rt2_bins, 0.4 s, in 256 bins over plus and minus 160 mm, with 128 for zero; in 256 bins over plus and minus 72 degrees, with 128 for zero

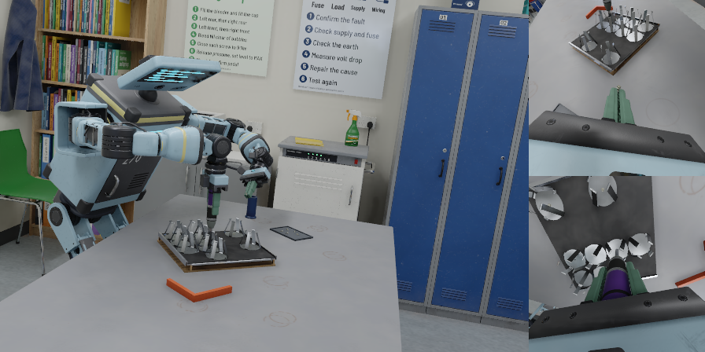R 539 -155 163, 1 1 -100, 81 -58 1, 33. L 452 239 132, 19 -79 -58, -94 2 -34, 2. Base. Camera 1483 -1687 649, -44 88 -20, 88 47 11

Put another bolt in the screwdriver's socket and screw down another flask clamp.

0 129 127 127 128 128 128 255 76 107 131 90 142 135 255 128 128 128
